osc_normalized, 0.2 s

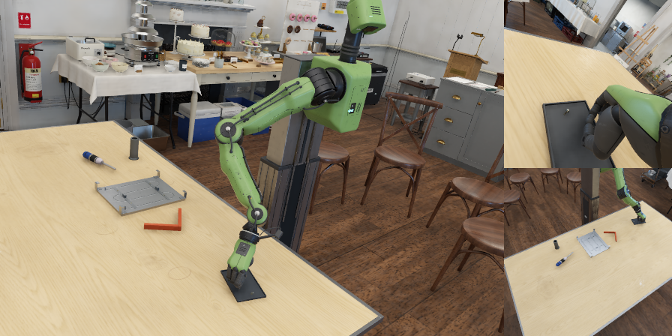R 239 -561 770, 2 -4 -100, 45 -89 4, 0, tips 17 39 106, 20 51 108, 7 44 66, -10 41 59. Base. Camera 1000 -1373 1657, -64 66 -40, 66 73 15

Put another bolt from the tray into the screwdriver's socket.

[0.000, 0.000, 0.009, 0.000, 0.000, 0.000, 1.00, 0.005, 0.006, 0.003, 0.000, 0.000, 0.000, 0.000, 0.007, -0.003, 0.000, 0.000, 0.000, 0.000, 0.000, 0.000]
